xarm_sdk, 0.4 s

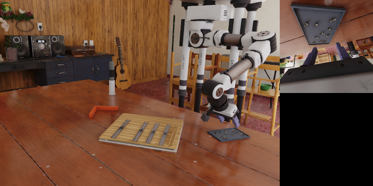R 518 285 55, -64 16 -75, -25 -97 0, 62. Base. Camera 1497 557 439, -76 -60 -27, -62 78 2
arm.set_servo_cartesian([518.2, 285.2, 54.8, 179.9, 41.0, -14.6])
arm.set_gripper_position(477)
base.move(0.0, 0.0, 0.0)

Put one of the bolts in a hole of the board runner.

arm.set_servo_cartesian([518.6, 290.3, 56.9, 179.9, 48.9, -45.3])
arm.set_gripper_position(431)
